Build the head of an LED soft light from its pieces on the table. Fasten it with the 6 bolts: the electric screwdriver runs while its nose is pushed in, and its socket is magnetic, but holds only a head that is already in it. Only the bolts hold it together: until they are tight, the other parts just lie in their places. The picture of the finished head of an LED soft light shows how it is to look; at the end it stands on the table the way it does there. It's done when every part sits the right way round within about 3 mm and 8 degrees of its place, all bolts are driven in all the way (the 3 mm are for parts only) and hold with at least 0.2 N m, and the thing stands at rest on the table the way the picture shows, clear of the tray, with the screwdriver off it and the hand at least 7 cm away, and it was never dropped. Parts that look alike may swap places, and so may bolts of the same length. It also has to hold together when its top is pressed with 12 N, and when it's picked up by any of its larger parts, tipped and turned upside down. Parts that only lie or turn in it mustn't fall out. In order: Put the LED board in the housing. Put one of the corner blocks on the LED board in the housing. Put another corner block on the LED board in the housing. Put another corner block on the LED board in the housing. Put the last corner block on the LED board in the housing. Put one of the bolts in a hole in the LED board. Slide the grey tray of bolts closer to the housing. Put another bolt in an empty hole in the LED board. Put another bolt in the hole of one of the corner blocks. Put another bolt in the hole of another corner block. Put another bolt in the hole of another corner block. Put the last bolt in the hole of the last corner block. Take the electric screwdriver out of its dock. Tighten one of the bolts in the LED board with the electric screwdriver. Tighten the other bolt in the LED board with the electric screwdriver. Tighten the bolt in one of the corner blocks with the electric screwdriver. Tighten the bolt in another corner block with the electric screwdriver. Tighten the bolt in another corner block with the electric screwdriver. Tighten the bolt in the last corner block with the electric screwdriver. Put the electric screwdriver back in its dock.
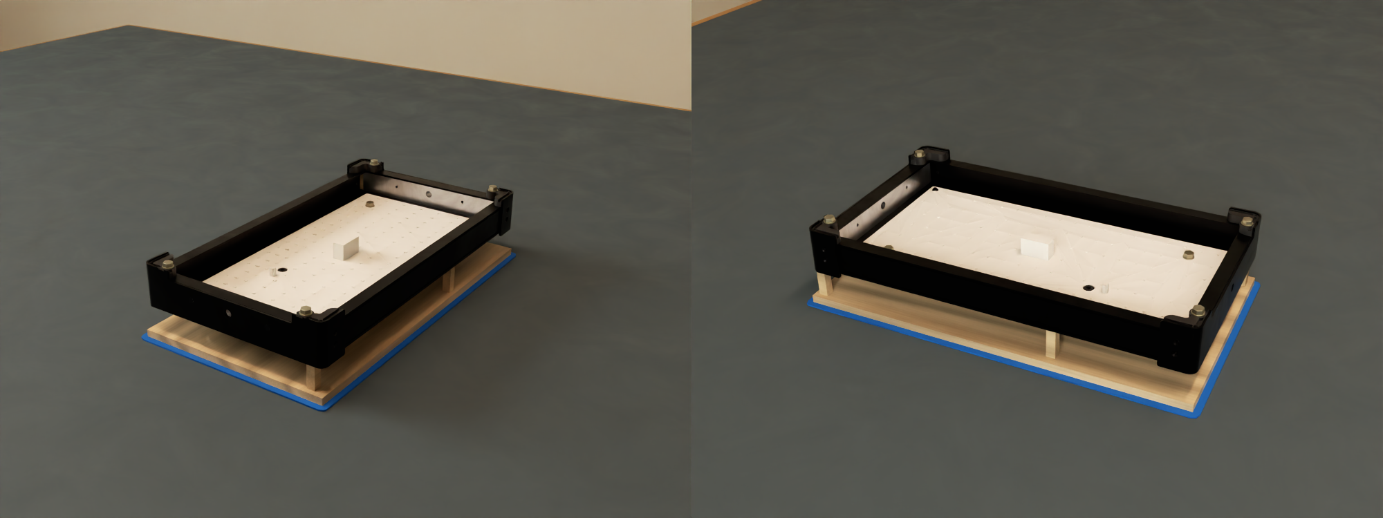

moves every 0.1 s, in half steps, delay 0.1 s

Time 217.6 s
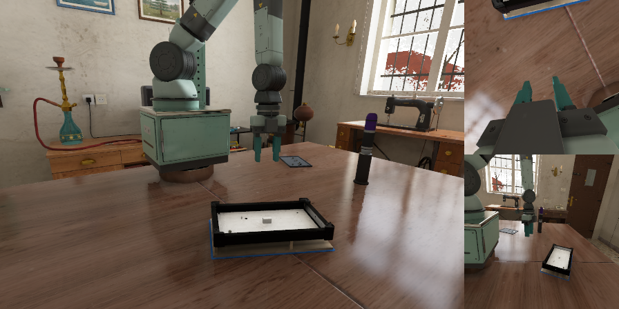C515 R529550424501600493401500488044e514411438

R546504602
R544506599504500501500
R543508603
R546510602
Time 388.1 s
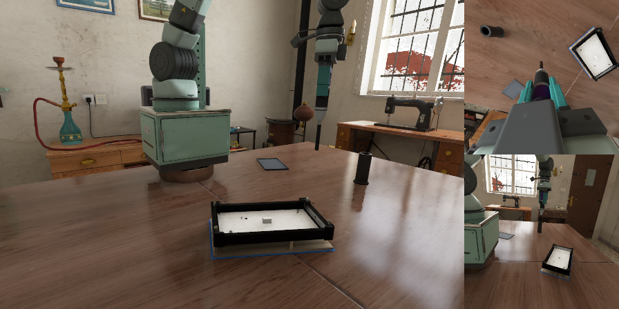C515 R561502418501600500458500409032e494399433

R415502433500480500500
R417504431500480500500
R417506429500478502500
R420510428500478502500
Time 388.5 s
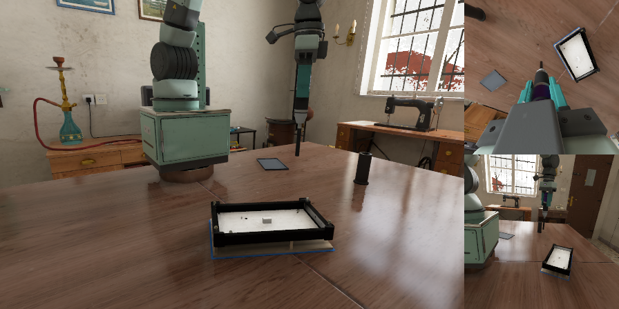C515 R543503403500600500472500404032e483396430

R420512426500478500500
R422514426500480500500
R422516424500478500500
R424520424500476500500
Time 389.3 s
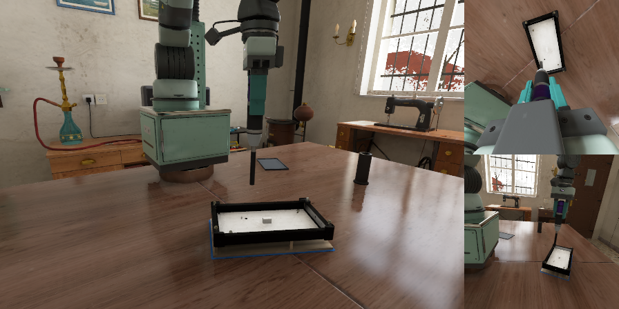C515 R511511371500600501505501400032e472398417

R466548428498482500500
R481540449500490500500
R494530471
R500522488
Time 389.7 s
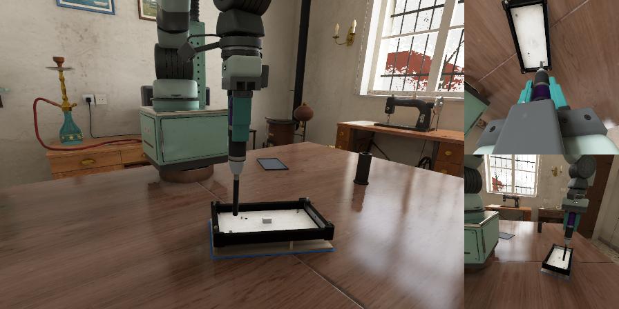C515 R504520356499600501518501402032e470405404

R500516498
hold
hold
hold
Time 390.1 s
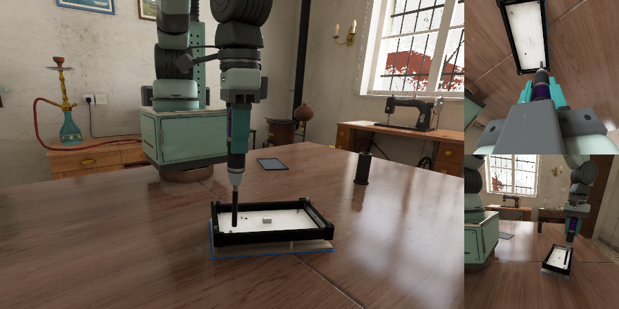C515 R504524355500600500518501402032e471408401

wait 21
R498500500
R494504499498500500500
R490508501498500498500
R488508500
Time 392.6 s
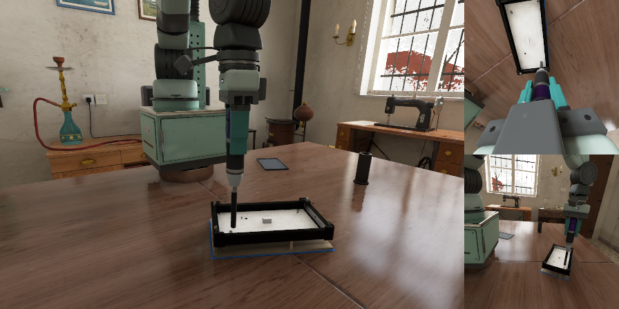C515 R503525355500600500518500402032e471408401

hold
R498500500
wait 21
R500500500
hold
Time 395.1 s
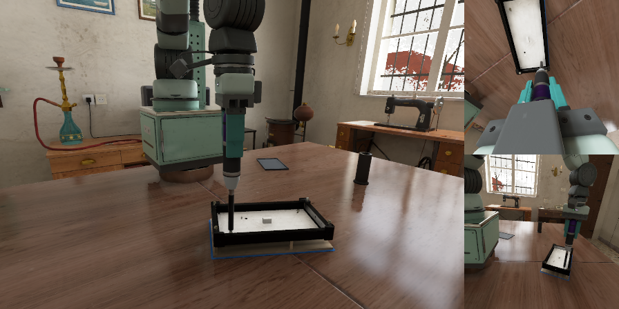C515 R502526355501600500518500402032e470408401

R500502500
hold
R500500500
R500500500
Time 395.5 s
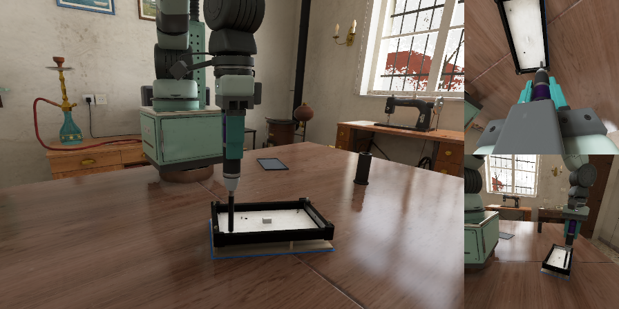C515 R502527355501600500518500402032e470408400

hold
R500502500
hold
R500500500
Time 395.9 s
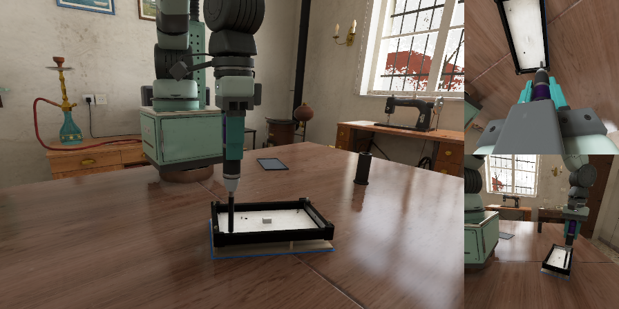C515 R502527355501600500518500402032e470408400

R500500500
hold
R500502500
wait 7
R500504500
R500506500
hold
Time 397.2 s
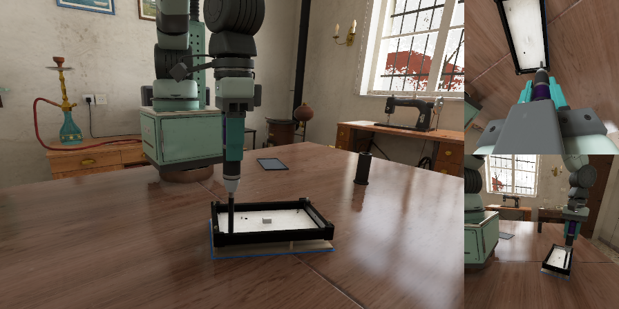C515 R502528355501600500518500402032e470409400

R500506500
hold
hold
hold
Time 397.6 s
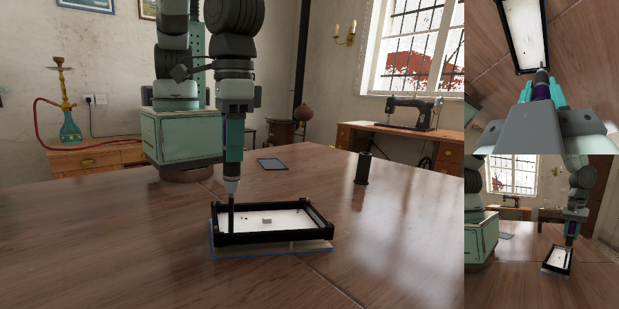C515 R502528355501600500518500402032e470409400

R498506502
hold
R500506500
R500506500
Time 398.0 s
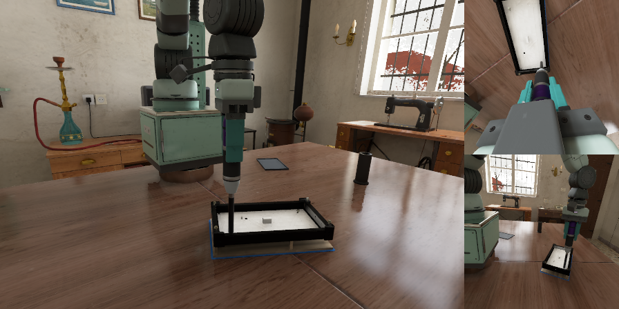C515 R502528355501600500518499402032e470409400

hold
hold
R500508500
hold
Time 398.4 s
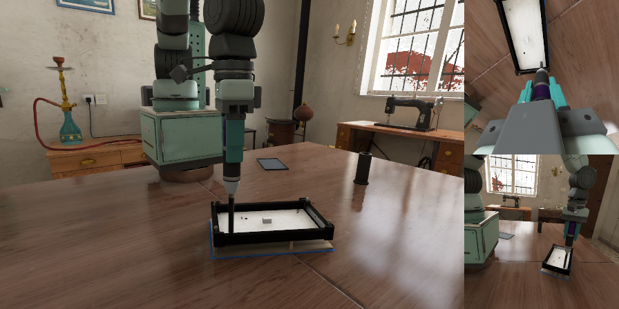C515 R502528355501600500518500402032e470409399

hold
hold
hold
hold
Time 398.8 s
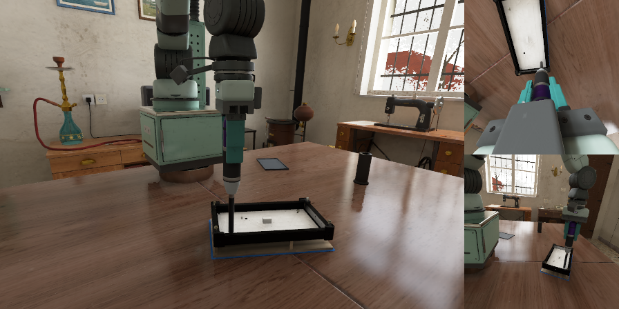C515 R502528354501600500518500402032e470409399

hold
hold
hold
hold
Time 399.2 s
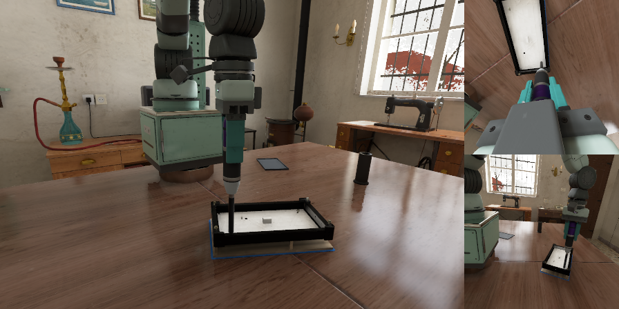C515 R502528354501600500518500402032e470409399

hold
hold
R498508502
hold
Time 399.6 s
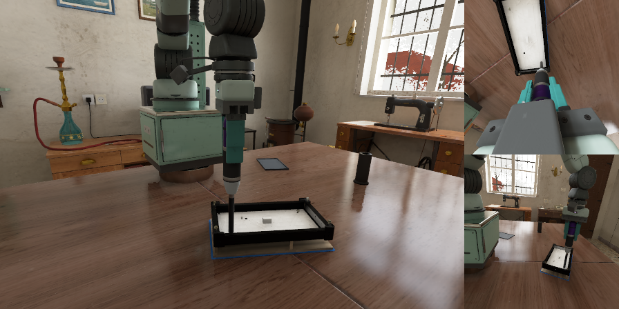C515 R502528354501600500518500402032e470409399

hold
R500506500
hold
hold
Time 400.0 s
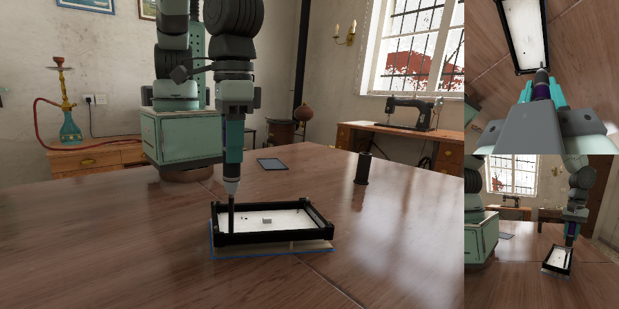C515 R502528355501600500518500402032e470409399

hold
R498508502
hold
hold
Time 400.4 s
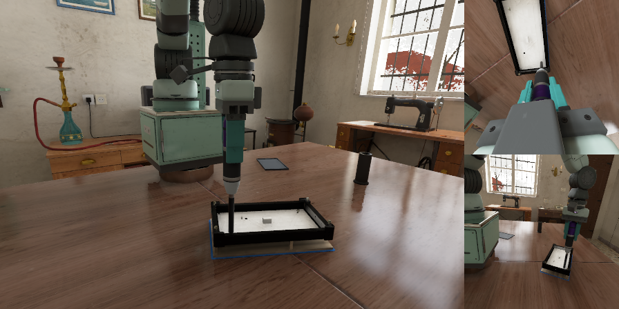C515 R502528355501600500518500402032e470409399

R500506500
hold
hold
R498508500
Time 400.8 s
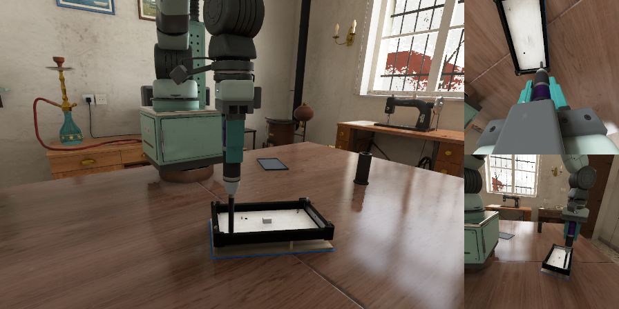C515 R502528355501600500518500402032e470409399

hold
hold
hold
R500506502
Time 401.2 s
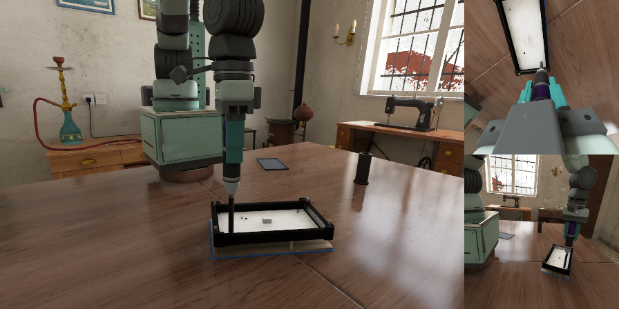C515 R502528354501600500518500402032e470409399

hold
hold
R498508500
hold
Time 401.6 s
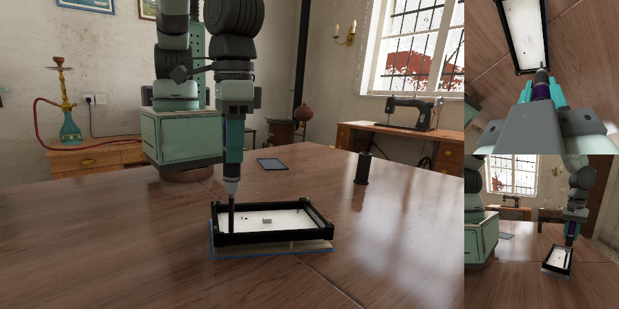C515 R502528355501600500518500402032e470409399

hold
hold
hold
Re493506493
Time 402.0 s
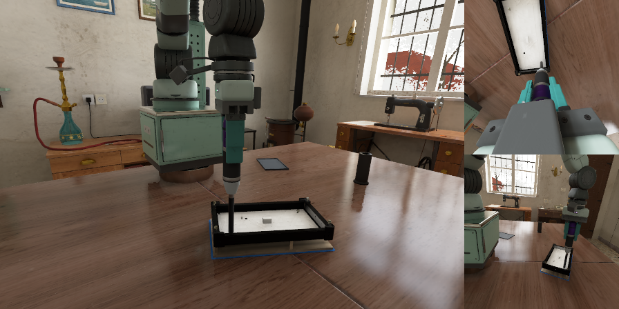C515 R502528354501600500518500402032e470409399

hold
hold
hold
hold
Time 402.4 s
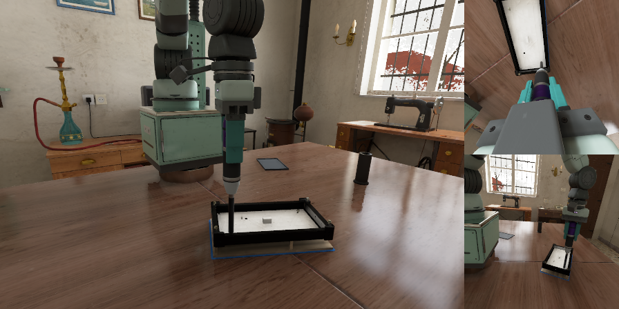C515 R502528354501600500518500402032e469409399

hold
hold
hold
hold
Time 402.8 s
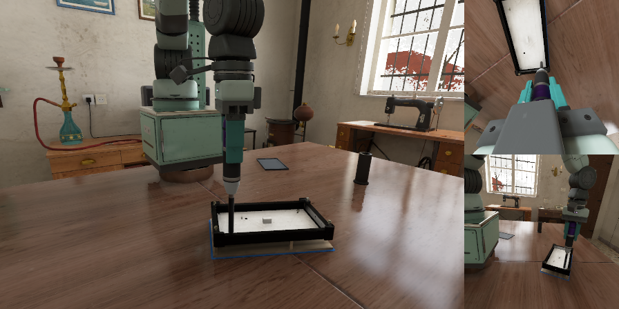C515 R502528354501600500518500402032e469409399

hold
hold
hold
hold
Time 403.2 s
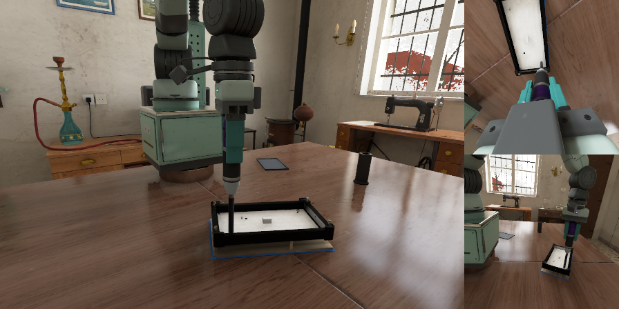C515 R502528354501600500518500402032e469409399

hold
hold
hold
R500506502
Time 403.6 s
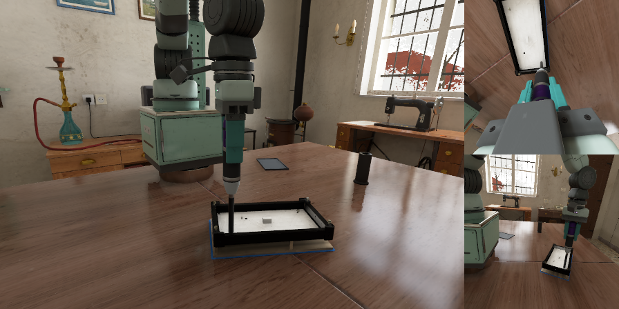C515 R502528354501600500518500402032e469409399

hold
hold
R498508500
hold
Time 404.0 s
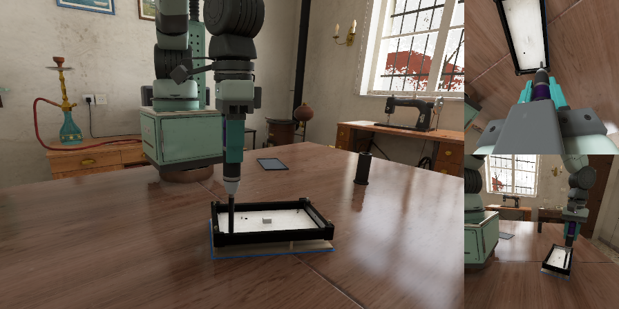C515 R502528355501600500518500402032e469409399

hold
hold
hold
hold
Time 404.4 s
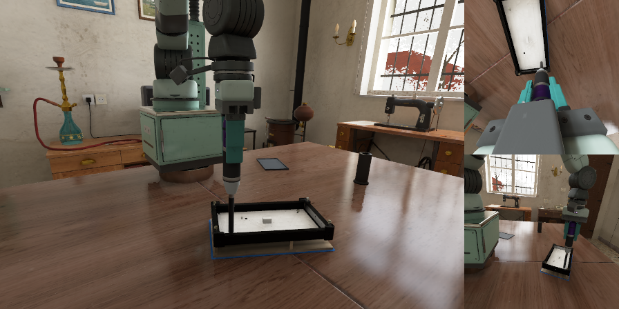C515 R502528355501600500518500402032e469409399

R500506500
hold
hold
hold
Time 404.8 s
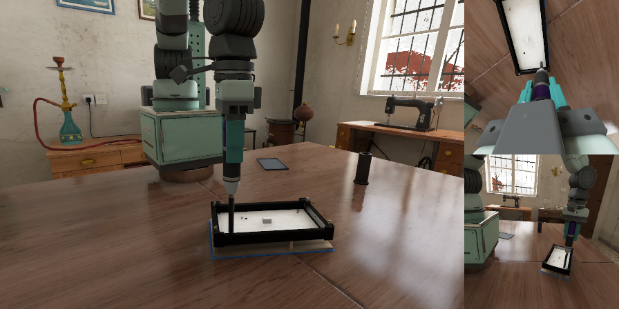C515 R502528354501600500518500402032e469409399

R498508502
hold
hold
hold
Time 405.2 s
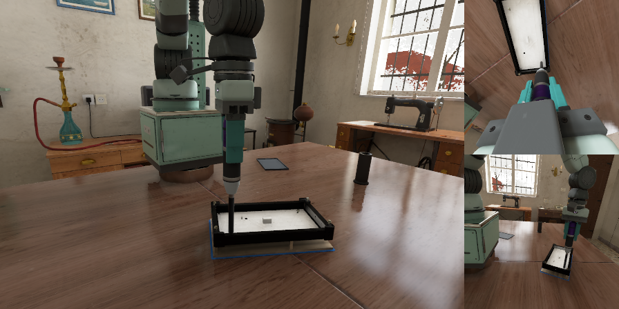C515 R502528355501600500518499402032e469409399

hold
hold
hold
hold
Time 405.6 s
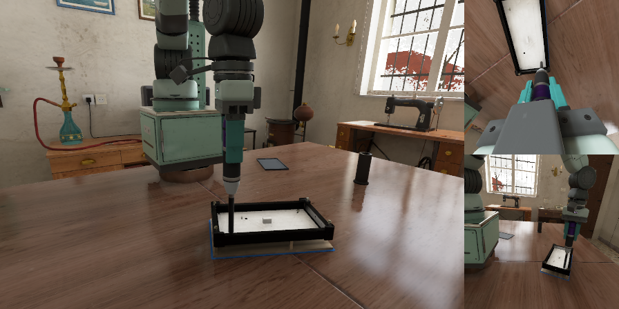C515 R502528355501600500518500402032e469409399

hold
hold
hold
hold
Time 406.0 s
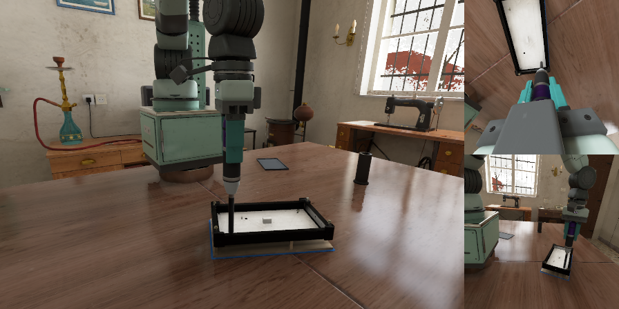C515 R502528355501600500518500402032e469409399

hold
hold
hold
hold
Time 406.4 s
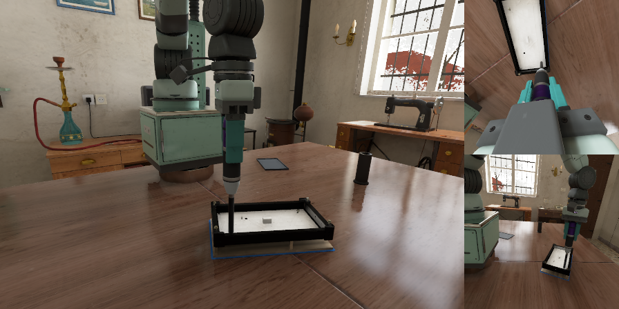C515 R502528355501600500518500402032e469409399

R500506500
hold
hold
R498508502
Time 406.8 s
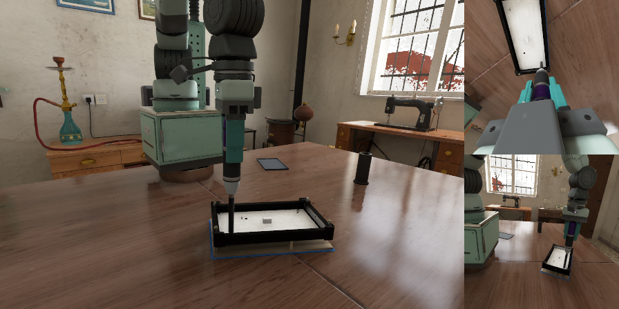C515 R502528355501600500518500402032e469409399

hold
hold
hold
hold
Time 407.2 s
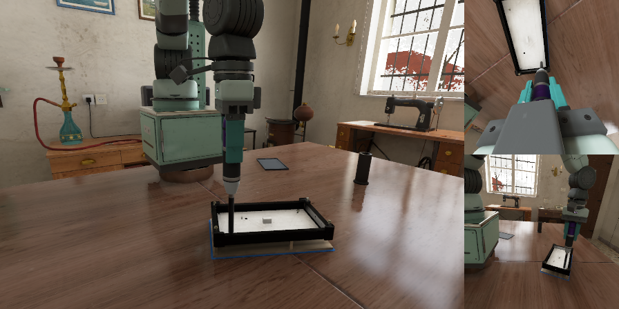C515 R502528355501600500518499402032e469409399

R500506500
hold
hold
hold
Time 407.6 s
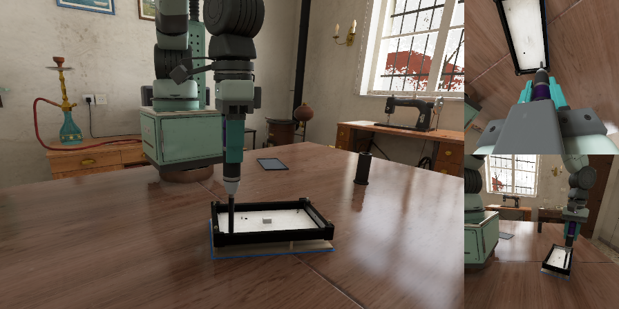C515 R502528355501600500518500402032e469409399

hold
hold
hold
hold
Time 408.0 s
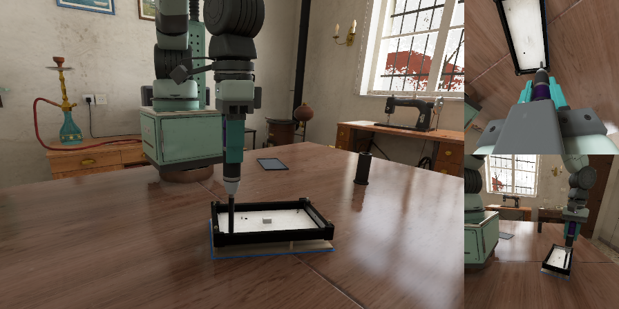C515 R502528355501600500518500402032e469409399

R498504500
R498498500
R500492502
R500490500
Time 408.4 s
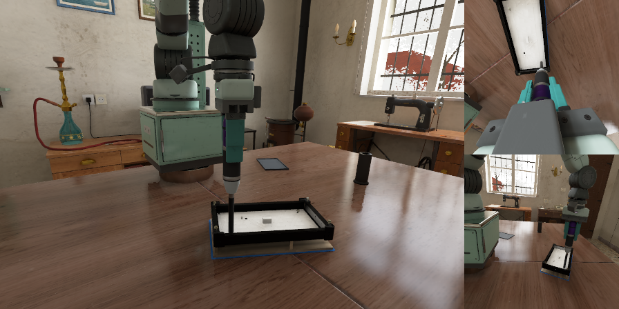C515 R502528354501600500518500402032e469409399

R502488500
R506486499
R510486499
R512488500
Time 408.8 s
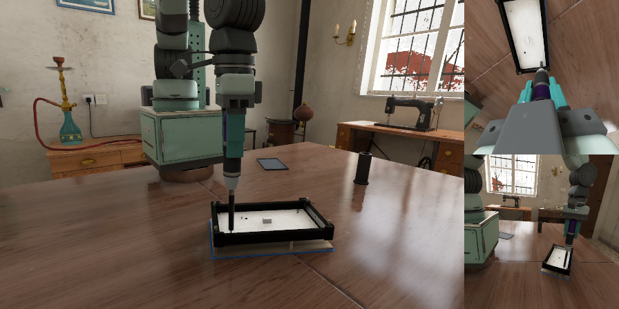C515 R502526355500600500518500402032e469408400

R508490501
R504494501
hold
hold
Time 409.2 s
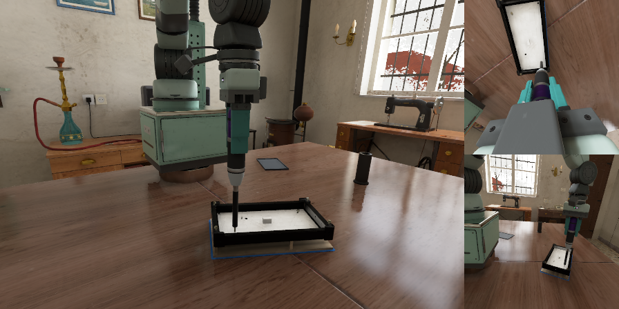C515 R504524355500600500518500402032e469408401

hold
hold
hold
hold
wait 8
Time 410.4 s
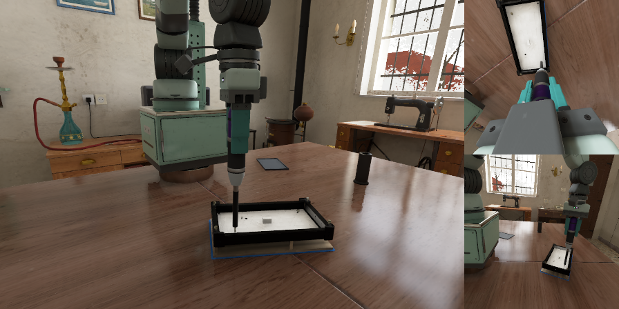C515 R504524355501600500518500402032e469408401

hold
hold
hold
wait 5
R492500499498500498500
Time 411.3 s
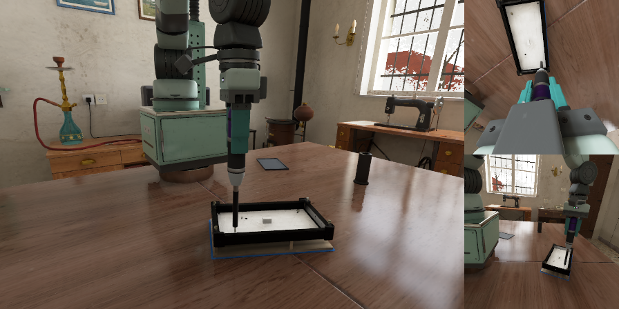C515 R504524355501600500518500402032e469408401

R482504499499500492500
R472506500502500488500
R470508500502500486500
R478506499501500490500
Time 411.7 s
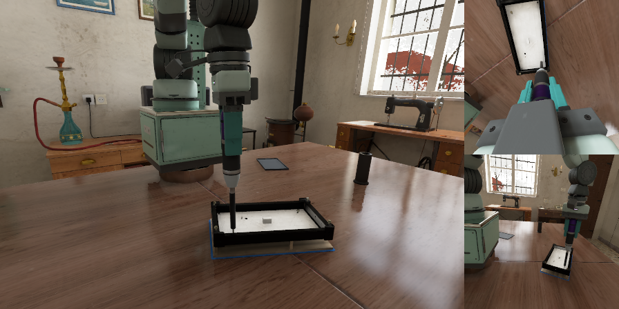C515 R500525355506600500518499402032e465407400

R490502501
hold
hold
hold
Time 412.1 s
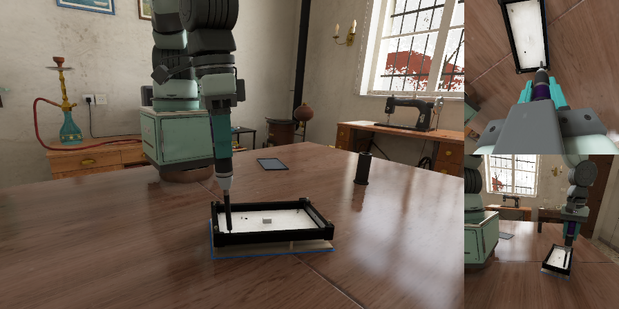C515 R497526355510600501518499402032e461408399

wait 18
R500500500
hold
R500500500
R500500500
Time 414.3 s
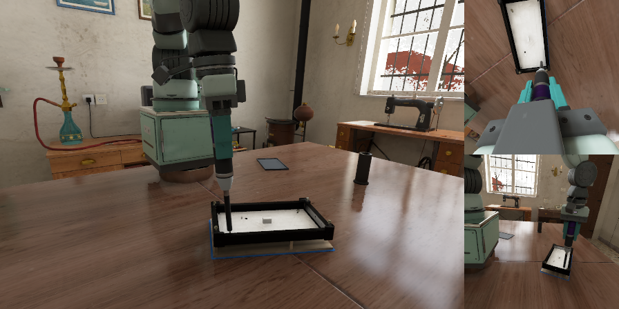C515 R498527355510600500518499402032e461408399

R500502500
hold
R500500500
R500500500
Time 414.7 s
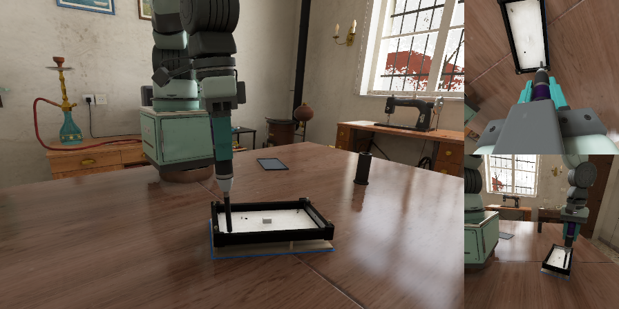C515 R498527355510600500518499402032e461408399

hold
R500500500
R498500500
R498502500
